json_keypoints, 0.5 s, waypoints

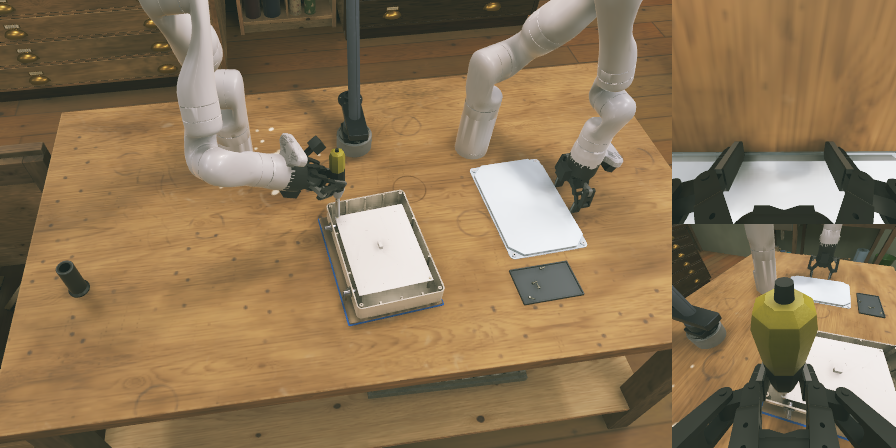R 302 -103 199, -28 78 -56, 94 34 0, 32. L 285 521 18, 1 0 -100, 100 5 1, 85. Camera 1148 -214 1131, -61 8 -79, 14 99 0
{"right": {"points": [335.5, -196.2, 266.2, 277.2, -111.4, 199.2, 326.4, -93.6, 199.3]}, "left": {"points": [284.1, 520.7, 138.4, 337.3, 523.7, 18.7, 232.4, 518.0, 18.1]}}

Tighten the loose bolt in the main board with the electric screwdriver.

{"right": {"points": [336.8, -196.1, 262.7, 293.7, -105.8, 195.8, 312.7, -98.9, 195.9]}, "left": {"points": [284.1, 520.7, 138.4, 337.5, 523.6, 18.8, 232.3, 518.0, 18.0]}}
